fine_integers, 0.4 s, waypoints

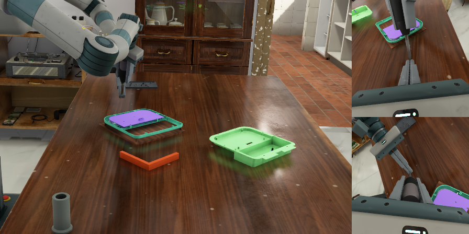R 463 34 142, -9 49 -87, 79 -49 -36, 35. L 453 100 49, 12 -73 -67, -99 -16 0, 1. Base. Camera 567 -1876 654, 5 94 -33, 100 -4 4
46285,3393,14248,-23456,-11922,-2046,3546,45312,9951,4912,18850,-16057,8356,129,0,0,0

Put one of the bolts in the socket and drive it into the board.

46291,3353,14392,-23427,-12027,-2118,2547,45740,10345,4157,18866,-16010,8280,60,2,33,2
